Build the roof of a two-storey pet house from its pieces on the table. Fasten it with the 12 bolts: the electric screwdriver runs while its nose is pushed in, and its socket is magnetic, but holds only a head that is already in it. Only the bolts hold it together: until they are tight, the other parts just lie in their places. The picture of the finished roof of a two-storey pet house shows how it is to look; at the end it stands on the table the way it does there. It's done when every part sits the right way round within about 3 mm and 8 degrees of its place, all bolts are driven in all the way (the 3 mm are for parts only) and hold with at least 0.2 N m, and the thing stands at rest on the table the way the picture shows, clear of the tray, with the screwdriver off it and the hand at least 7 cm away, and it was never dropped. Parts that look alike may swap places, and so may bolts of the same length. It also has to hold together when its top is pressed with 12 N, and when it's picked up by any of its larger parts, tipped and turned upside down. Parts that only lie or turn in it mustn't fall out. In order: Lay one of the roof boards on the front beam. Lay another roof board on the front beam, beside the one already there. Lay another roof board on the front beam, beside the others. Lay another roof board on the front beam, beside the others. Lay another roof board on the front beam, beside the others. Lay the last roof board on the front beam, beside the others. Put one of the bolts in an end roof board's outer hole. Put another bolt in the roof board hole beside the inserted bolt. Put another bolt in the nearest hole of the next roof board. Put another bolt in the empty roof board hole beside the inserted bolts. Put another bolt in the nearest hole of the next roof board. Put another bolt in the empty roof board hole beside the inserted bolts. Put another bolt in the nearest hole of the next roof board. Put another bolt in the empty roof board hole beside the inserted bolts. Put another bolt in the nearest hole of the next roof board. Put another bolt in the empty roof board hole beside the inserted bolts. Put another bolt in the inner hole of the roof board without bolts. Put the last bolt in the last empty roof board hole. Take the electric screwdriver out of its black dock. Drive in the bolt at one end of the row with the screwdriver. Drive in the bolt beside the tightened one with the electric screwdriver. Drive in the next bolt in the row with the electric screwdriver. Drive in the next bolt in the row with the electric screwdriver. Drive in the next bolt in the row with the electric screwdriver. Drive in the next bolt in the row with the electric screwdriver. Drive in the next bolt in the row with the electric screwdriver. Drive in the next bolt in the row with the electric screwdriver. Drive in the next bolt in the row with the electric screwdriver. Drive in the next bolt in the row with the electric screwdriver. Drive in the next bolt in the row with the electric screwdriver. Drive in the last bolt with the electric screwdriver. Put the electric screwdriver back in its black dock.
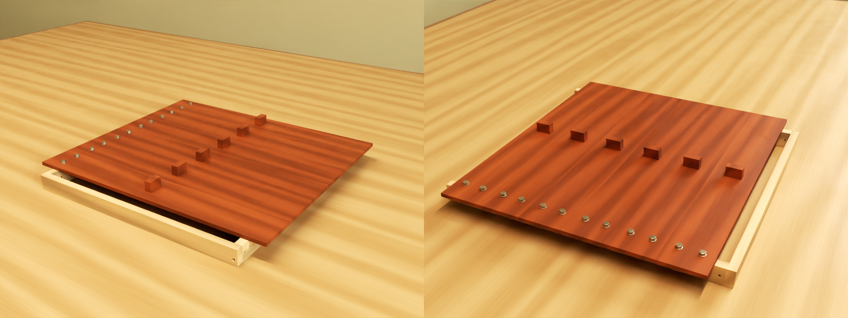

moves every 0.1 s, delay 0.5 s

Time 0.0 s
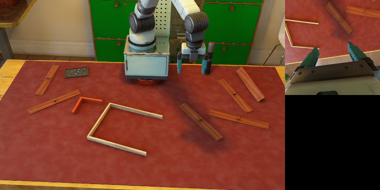C540 R552688514500600499600500495094e518606584

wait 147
R502505501500500500460
R506514504500501500460
R511527508500505500460
R514539510500510500460
R517548512500515500460
R517551512500519500468
R518551513500521500500
R517551513500522500500
R517552514500522500500
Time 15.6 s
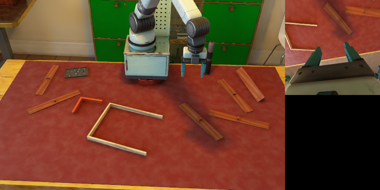C540 R555696516500600500599500490067e520607584

R517551514499522500500
R517552514499522500500
R515550511500521499500
R513553509500521499500
R510552505500520500500
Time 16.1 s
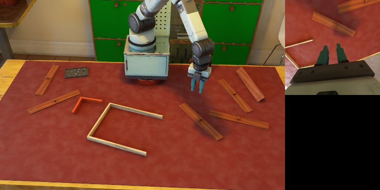C540 R563721522500600500591500458028e530614579

R507548504500516500500
R504538502499510500500
R503530502
R502523501500502500500
R501513500
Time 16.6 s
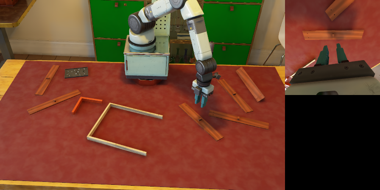C540 R571749528501600500567500426028e545627573

R500505499500500499500
hold
hold
hold
R500500500
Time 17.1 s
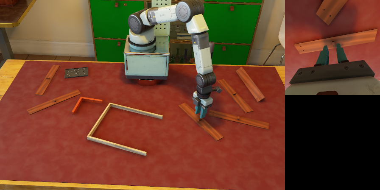C540 R574769530500600500553500415028e553641568

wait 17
R500502500500500500489
R501507499
R502512499500500501500
R502513499
R501512499
R501509499
